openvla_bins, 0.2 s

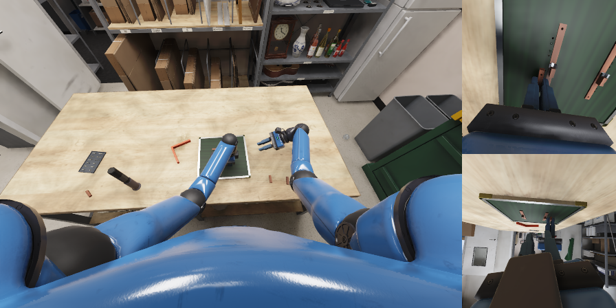R 168 -43 877, -83 33 44, 21 93 -31, 24. L -7 55 914, 0 52 86, -7 -85 52, 9. Base. Camera 848, 0 -52 -86

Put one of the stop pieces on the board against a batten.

128 128 128 128 128 128 65 128 127 133 128 127 127 0 128 128 128
